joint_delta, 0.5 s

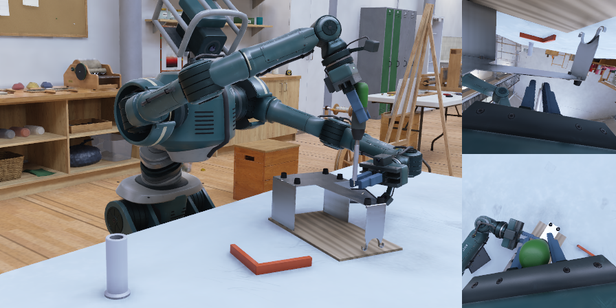R joints 109 16 -79 67 -94 88 -148, 601 -45 306, 44 16 -88, 35 -94 0, 32. L joints 75 15 -75 41 -23 75 -95, 588 -19 143, -17 -98 -11, 98 -18 4, 15. Torso joints 257. Base. Camera 1180 -1194 465, -63 75 -20, 76 65 2

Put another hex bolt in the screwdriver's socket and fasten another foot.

R514549524639528526560468 L570721452783377467468500 T503 B500500500
